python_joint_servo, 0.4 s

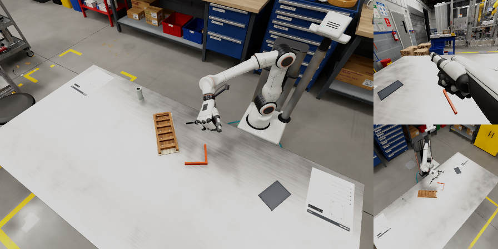R joints 52 -5 120 41 88 -85, 487 -137 935, 19 68 -71, 98 -10 17, 0, tips 92 136 114, 31 54 86, 7 51 77, -17 52 68, -40 54 86. Torso joints 279. Base. Camera 1151 50 1847, -54 -32 -78, -51 86 0
arm.servo_j([0.899, -0.081, 2.092, 0.709, 1.531, -1.491])
arm.gripper.move(0.000)
arm.move_thumb(0.092, 0.136, 0.114)
arm.move_index(0.031, 0.054, 0.086)
arm.move_middle(0.007, 0.051, 0.077)
arm.move_ring(-0.017, 0.052, 0.068)
arm.move_little(-0.040, 0.054, 0.086)
torso.move(0.279)
base.move(0.000, 0.000, 0.000)

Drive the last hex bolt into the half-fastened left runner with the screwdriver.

arm.servo_j([1.031, 0.042, 1.969, 0.809, 1.513, -1.443])
arm.move_thumb(0.091, 0.136, 0.114)
arm.move_index(0.031, 0.057, 0.083)
arm.move_middle(0.008, 0.054, 0.078)
arm.move_ring(-0.017, 0.053, 0.067)
arm.move_little(-0.039, 0.056, 0.084)
